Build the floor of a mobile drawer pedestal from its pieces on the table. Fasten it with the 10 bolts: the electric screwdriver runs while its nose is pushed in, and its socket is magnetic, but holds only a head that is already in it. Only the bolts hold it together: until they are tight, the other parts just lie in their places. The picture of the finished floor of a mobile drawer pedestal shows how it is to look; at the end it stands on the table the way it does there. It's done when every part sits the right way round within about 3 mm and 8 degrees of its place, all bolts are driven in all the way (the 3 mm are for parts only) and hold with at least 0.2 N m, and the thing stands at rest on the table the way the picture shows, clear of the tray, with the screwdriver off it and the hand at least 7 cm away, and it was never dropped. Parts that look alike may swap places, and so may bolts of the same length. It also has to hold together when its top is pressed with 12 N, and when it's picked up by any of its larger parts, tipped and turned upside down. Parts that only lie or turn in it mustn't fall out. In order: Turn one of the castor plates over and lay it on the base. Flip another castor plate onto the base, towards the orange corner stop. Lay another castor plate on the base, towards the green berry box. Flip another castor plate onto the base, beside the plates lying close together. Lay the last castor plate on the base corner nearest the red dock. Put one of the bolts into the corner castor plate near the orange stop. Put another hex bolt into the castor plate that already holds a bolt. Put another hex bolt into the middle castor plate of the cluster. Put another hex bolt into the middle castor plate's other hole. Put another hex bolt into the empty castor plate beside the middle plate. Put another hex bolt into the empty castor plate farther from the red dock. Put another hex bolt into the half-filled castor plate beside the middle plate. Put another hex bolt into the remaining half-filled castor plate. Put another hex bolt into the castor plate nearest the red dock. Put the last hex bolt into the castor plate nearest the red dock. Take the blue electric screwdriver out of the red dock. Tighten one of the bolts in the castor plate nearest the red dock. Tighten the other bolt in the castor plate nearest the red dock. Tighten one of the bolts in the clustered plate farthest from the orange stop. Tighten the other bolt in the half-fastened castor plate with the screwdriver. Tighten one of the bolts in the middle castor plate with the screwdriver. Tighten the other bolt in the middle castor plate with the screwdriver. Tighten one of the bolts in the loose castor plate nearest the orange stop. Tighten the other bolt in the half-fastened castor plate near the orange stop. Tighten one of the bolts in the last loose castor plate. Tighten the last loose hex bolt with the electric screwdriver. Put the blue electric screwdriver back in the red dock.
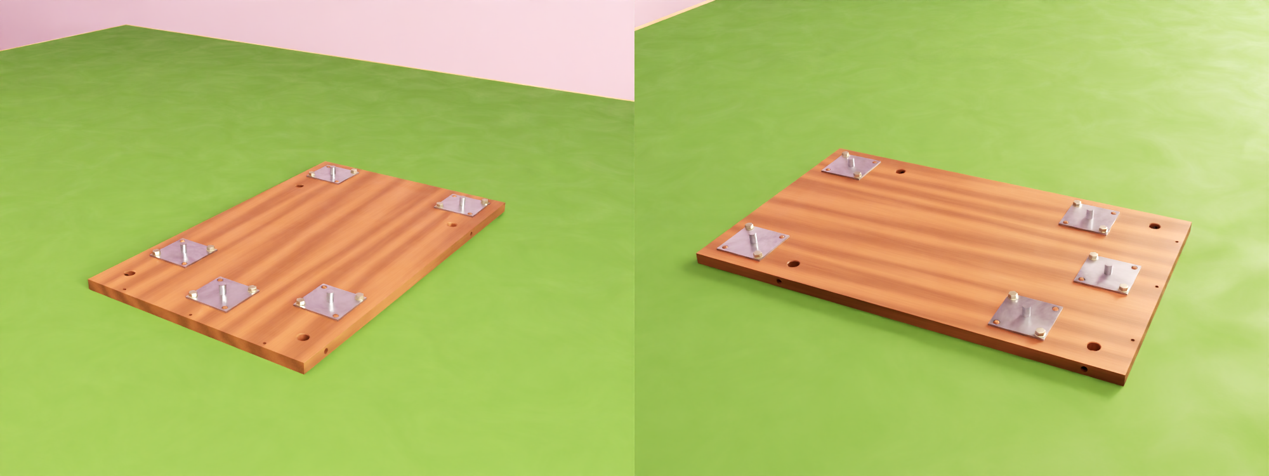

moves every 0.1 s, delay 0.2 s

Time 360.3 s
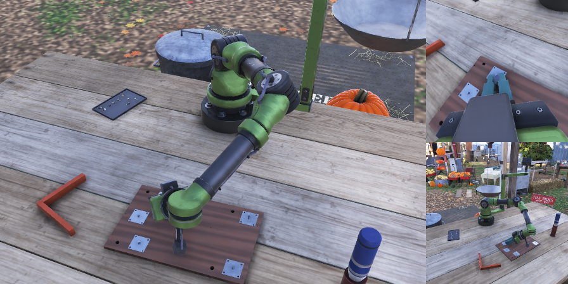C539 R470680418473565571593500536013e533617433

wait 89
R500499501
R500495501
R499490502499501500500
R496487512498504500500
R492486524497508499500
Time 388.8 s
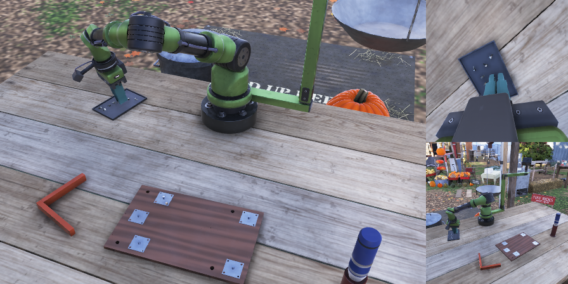C539 R428677520516598514564500423007e464594457

R512499453500466500500e548489481
R512499451500466499500
R513500451500466499500
R513501451500466500500
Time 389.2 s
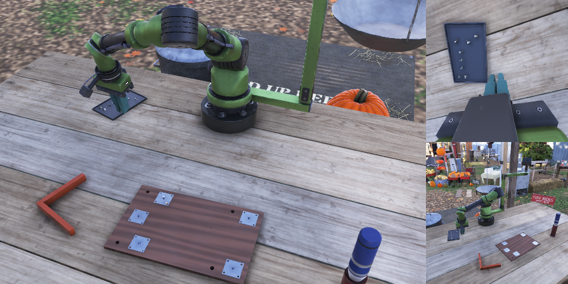C539 R432675501508598519592501460007e483587449

R512500452500466500500
R512500451499466499500
R512500449499466499500
R512499447500466500500
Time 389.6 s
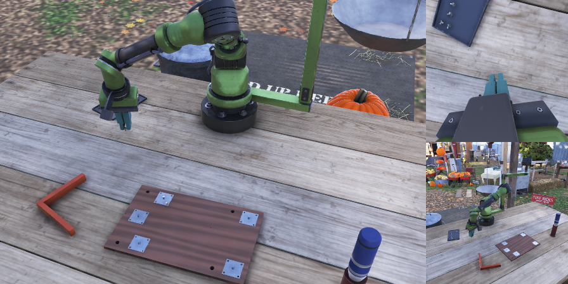C539 R438675480498598521600500509007e503583446

R512499447500466500500
R511499448500466500500
R512499448500466500500
R513499448499467500500
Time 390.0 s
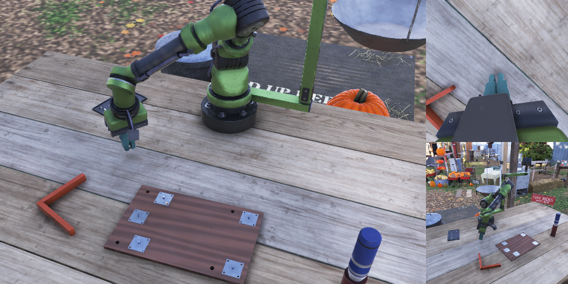C539 R443675458488598518582500557007e516579449

R513499450499468499500
R513501456500471499500
R509508467500478500500
R506513479499486500500
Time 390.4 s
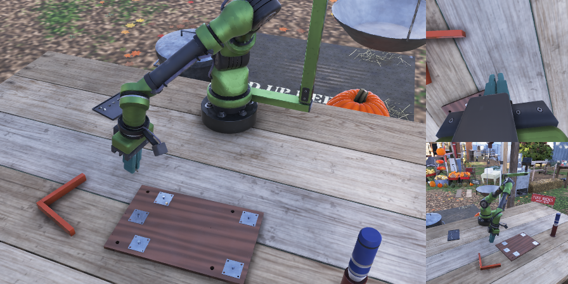C539 R448674436482598510546500589007e521577452

R502514490499494500500
R500511497500498500500
R500506500
hold
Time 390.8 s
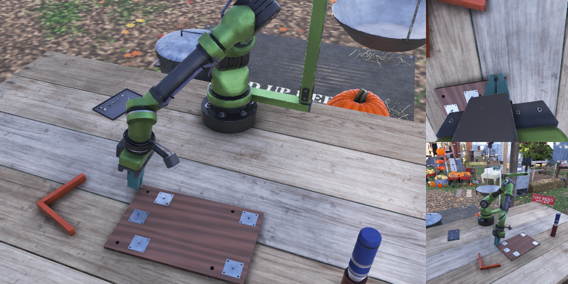C539 R451679428480598506530500595007e521578450

hold
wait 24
R500501500
R500504500500498500500
R499505500500497500500
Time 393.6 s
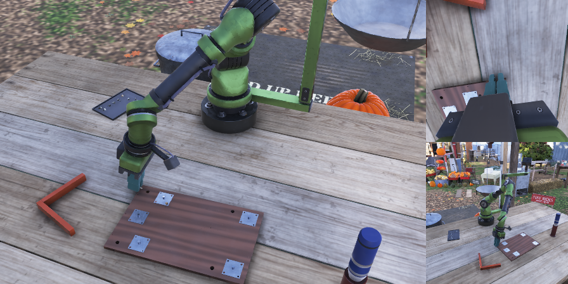C539 R451680428480598506530500595007e521579450

R499505500
R499503500500499500510
hold
hold
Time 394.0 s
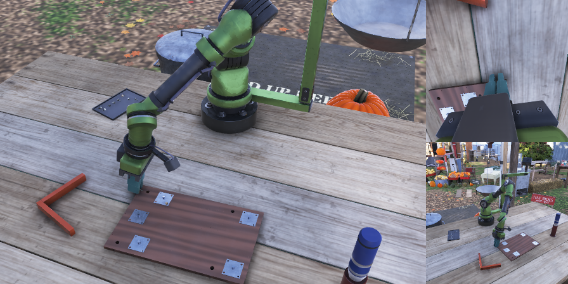C539 R450682428480598506527500596007e520579449

hold
hold
hold
R500500500499501499500e501501499
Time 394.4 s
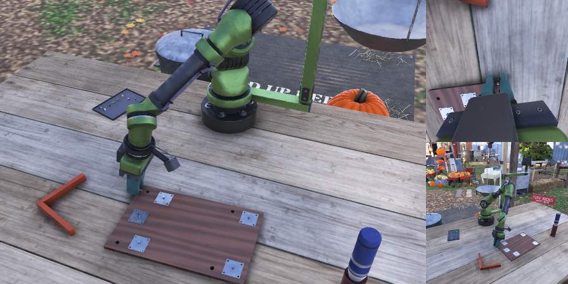C539 R450682428480598506527500596017e519579449

R500498499499501497500
R500497500498500491500
R500499500495501483500
R500502500493502477500
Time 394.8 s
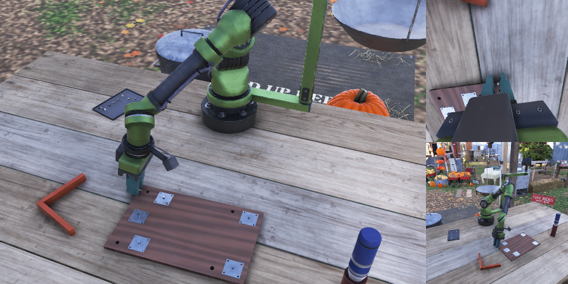C539 R450682428483598505528500596017e519579449

R500502500492502474500
R500501501492501475500
R500501501493501478500
R501502500494501483500
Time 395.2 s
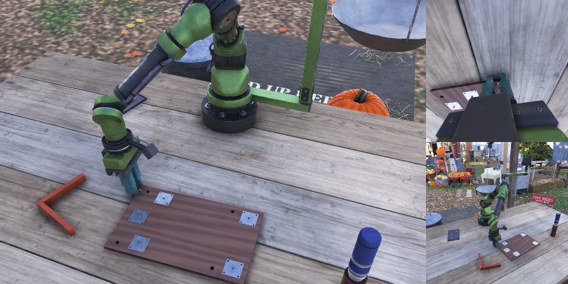C539 R450682428517598495530500595017e501577451

R501501500496501489500
R500501500498500494500
hold
hold
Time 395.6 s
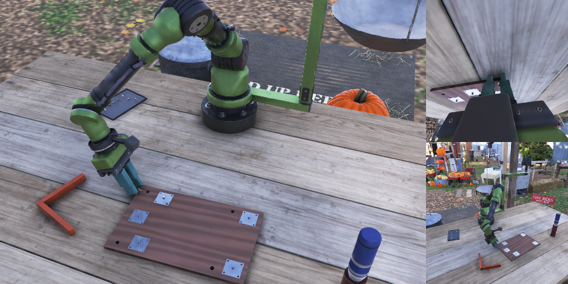C539 R450682428537592488531500595017e487580452

hold
R500500500
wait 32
R500501500500499499500
R501502499499498499500
R501502499
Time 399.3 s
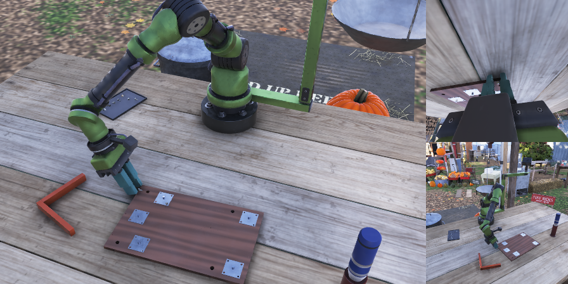C539 R450683428538592488530500595017e486581452

hold
R500501500
hold
hold
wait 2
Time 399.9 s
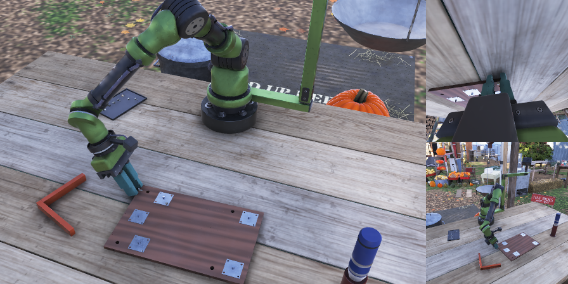C539 R451683428539591488529500596017e485581452

R500501500
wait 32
R500501500500500500491
hold
hold
hold
hold
hold
hold
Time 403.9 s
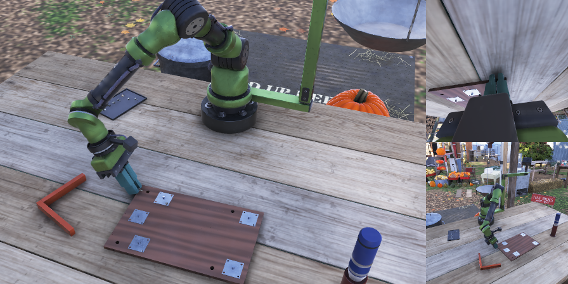C539 R451683428539591488529500596007e485581452

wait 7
R500500499
R500494500
R502489500501502503500
R506486500505506512500
R510487499508511520500
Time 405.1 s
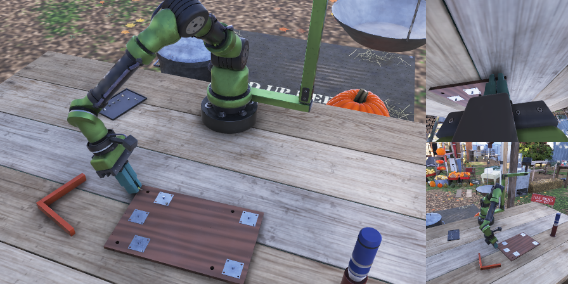C539 R451682428539591488529500596007e485581453

R514491499511514526500e566486500
R515495500514515528500
R515496499516516528500
R514497499517516527500
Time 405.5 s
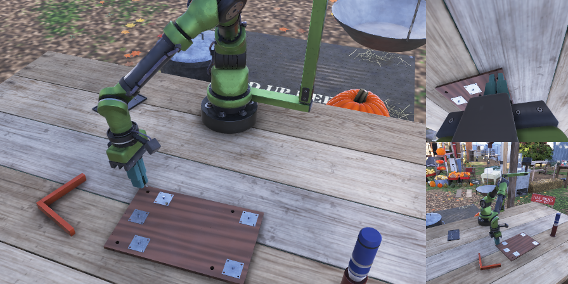C539 R455677428508600497545499590007e504574454

R514497498517515526500
R513497497517514523500
R512498498516513519500e542549487
R510501499513510514500
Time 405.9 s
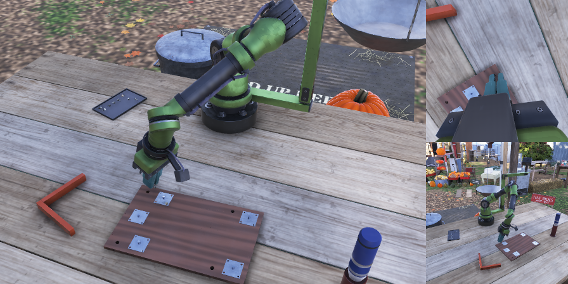C539 R461676428472593523564500577007e535584449

R505506500507505507500
R501509500
hold
hold
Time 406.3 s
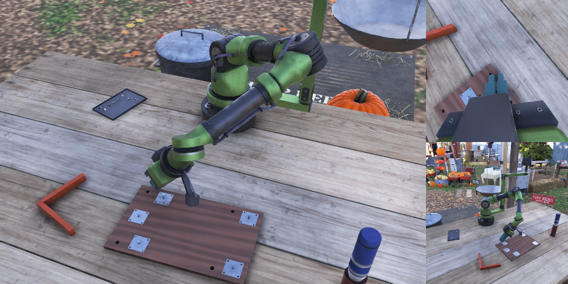C539 R464677427461583540572501569007e547600445

hold
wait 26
R500501500
R500502500501500501500
R500502500502501501500
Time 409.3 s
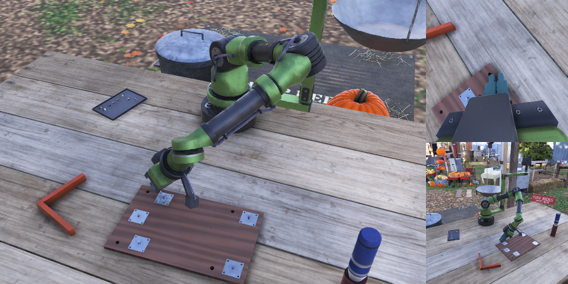C539 R464678427461583540572500569007e547601444

R500502500502501501500
R500501500502501502500
R500501500502501502500
R500501500502501502500
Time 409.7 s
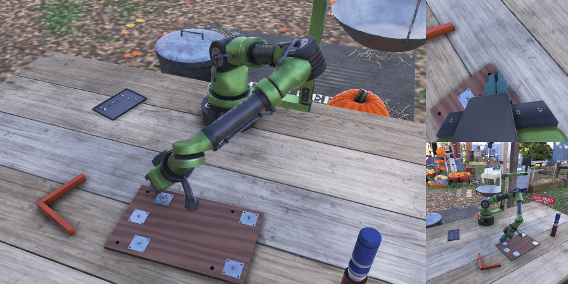C539 R464679427460582542573500569007e547603444

R501501500502501502500
R501500500502501502500
R500500500502501502500
R500500500502501502500
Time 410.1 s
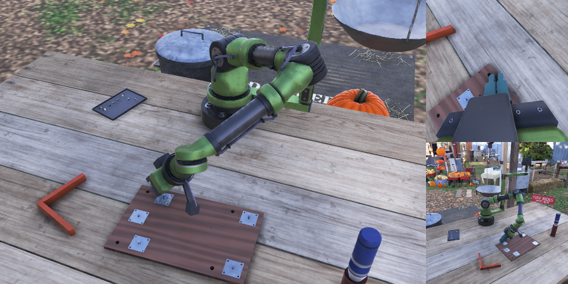C539 R464679427458579545574500568007e548605443

R500500500503501502500
R499500500503501502500
R500501501502502502500
R500501500502502502500
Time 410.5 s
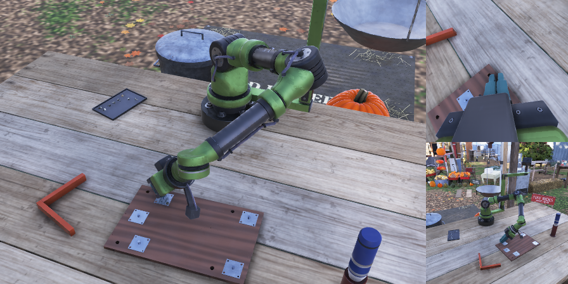C539 R464679427457576549575500567007e548608442

R500501500503501503500
R500500500504502504500
R501500499505502504500
R501500499505502504500
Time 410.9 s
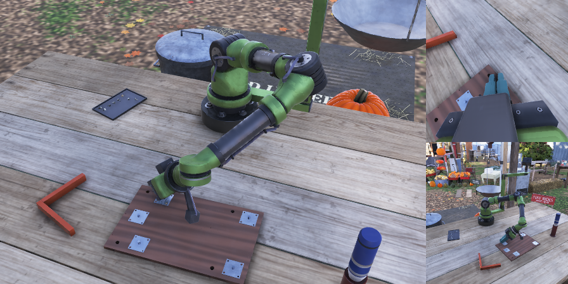C539 R465679427455572553576500565007e548610442

R501501500505502504500
R500501500504503503500
R500501499503504502500
R500501500502504501500
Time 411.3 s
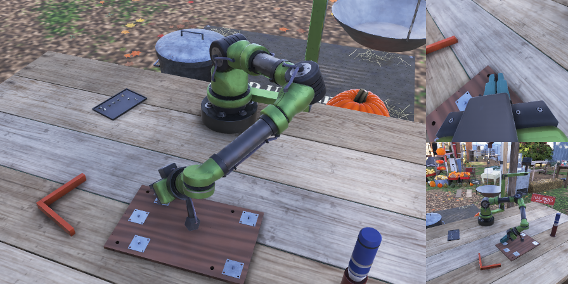C539 R465679427453565559578500562007e548615440

R500501500501503501500
R500501500500503500500
R500502500500504500500
R501502500500503500506
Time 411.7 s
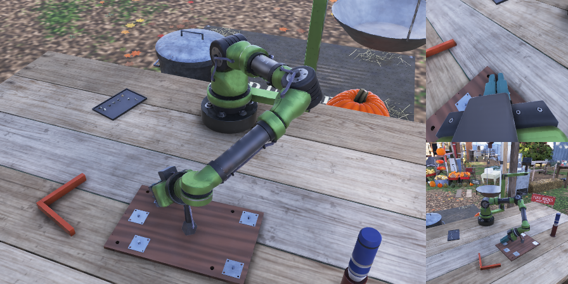C539 R465679427455563563582500558007e546617439

hold
hold
hold
hold
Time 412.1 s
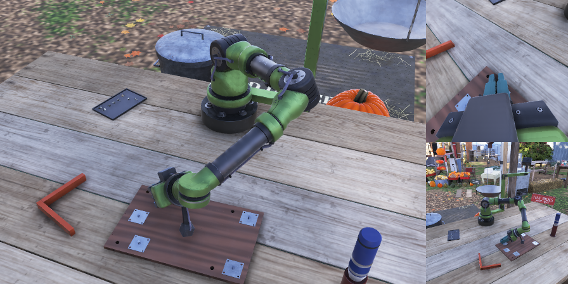C539 R465680427457563565583500555013e545618438

hold
R500500500
hold
hold
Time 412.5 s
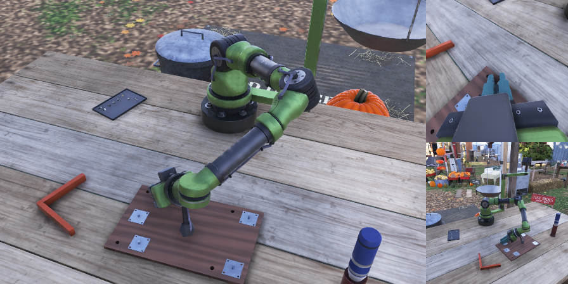C539 R465680427457563565583500555013e545618438

hold
hold
hold
hold
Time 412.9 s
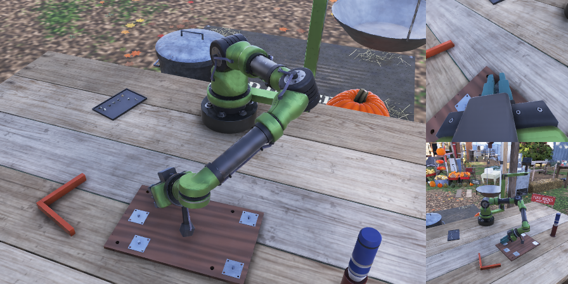C539 R465680427457563565583500555013e545618438

hold
hold
hold
hold
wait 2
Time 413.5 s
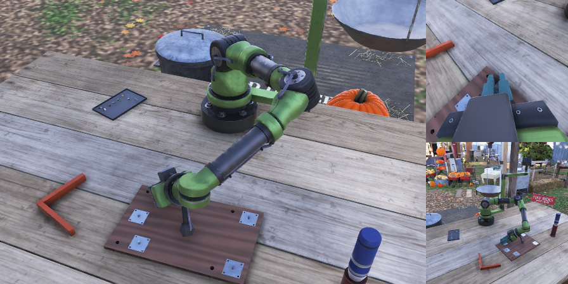C539 R465680427457563565583500555013e545618438

hold
hold
hold
hold
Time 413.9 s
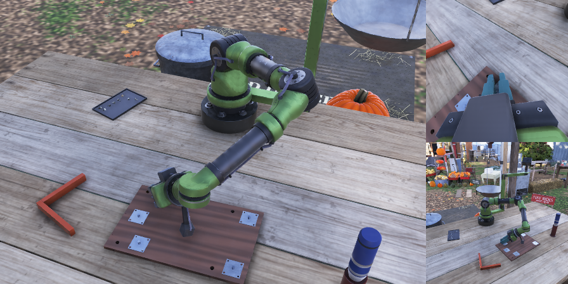C539 R465680427457563565583500555013e545618438

hold
hold
hold
hold
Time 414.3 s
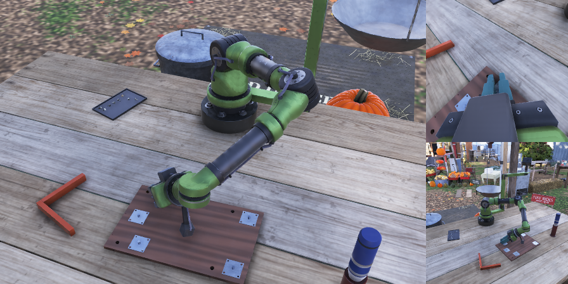C539 R465680427457563565583500555013e545618438

hold
hold
hold
hold
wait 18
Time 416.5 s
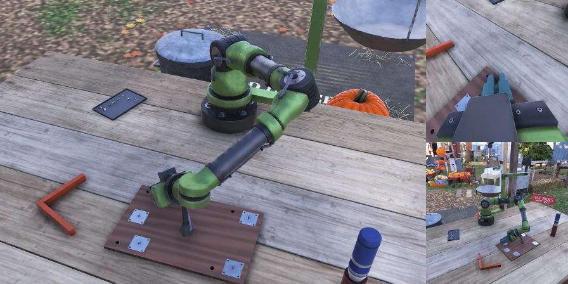C539 R465680427457563565583500555013e545618438

hold
hold
hold
hold
hold
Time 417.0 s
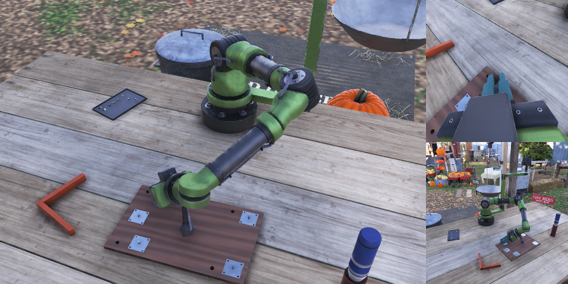C539 R465680427457563565583500555013e545618438

hold
hold
hold
hold
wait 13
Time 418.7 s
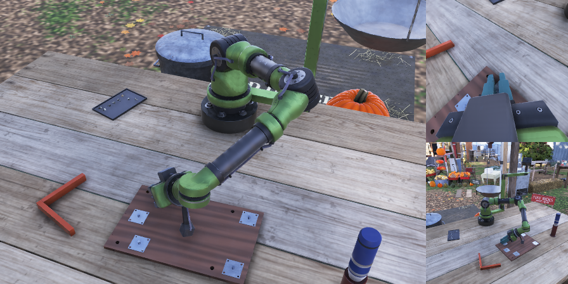C539 R465680427457563565583500555013e545618438

hold
hold
hold
hold
hold
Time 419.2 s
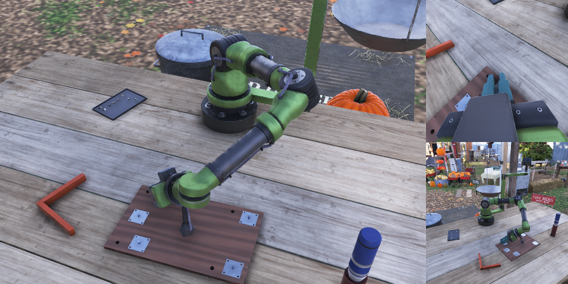C539 R465680427457563565583500555013e545618438

hold
hold
hold
hold
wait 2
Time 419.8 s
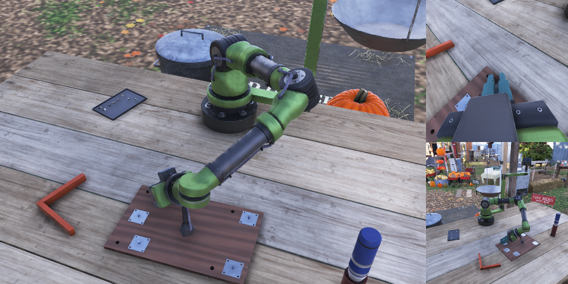C539 R465680427457563565583500555013e545618438

hold
hold
hold
hold
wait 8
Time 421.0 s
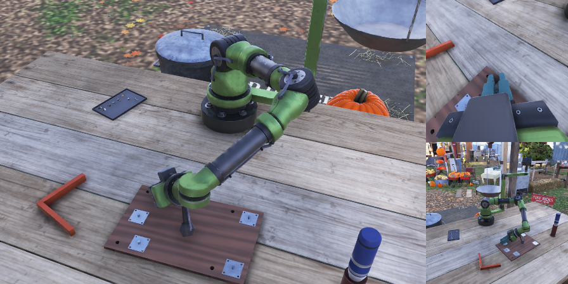C539 R465680427457563565583500555013e545618438

hold
hold
hold
hold
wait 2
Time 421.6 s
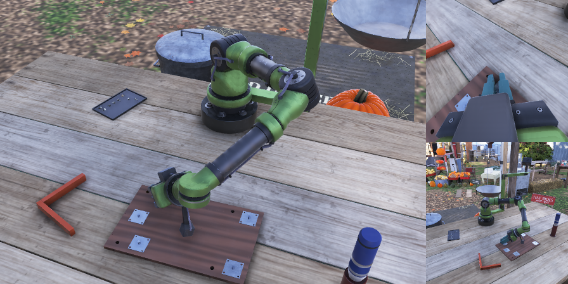C539 R465680427457563565583500555013e545618438

hold
hold
hold
hold
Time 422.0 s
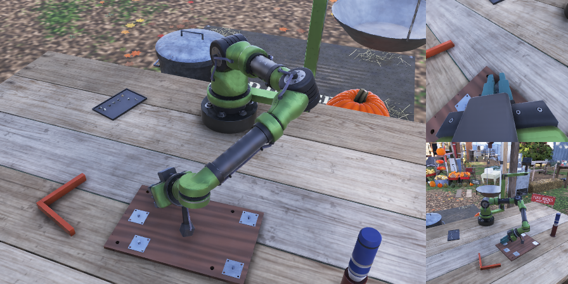C539 R465680427457563565583500555013e545618438

hold
hold
hold
hold
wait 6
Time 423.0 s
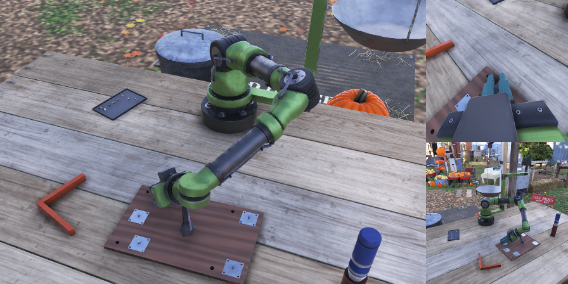C539 R465680427457563565583500555013e545618438

hold
hold
hold
hold
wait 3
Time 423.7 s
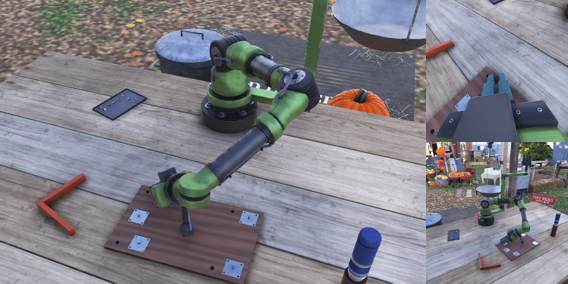C539 R465680427457563565583500555013e545618438

hold
hold
hold
hold
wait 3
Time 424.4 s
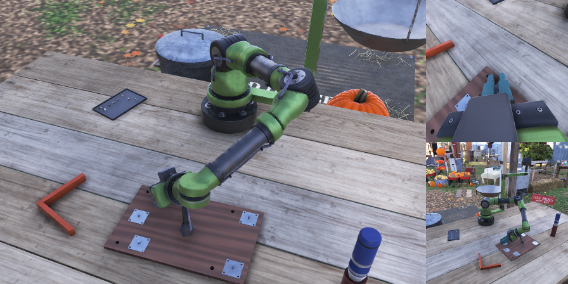C539 R465680427457563565583500555013e545618438

hold
hold
hold
hold
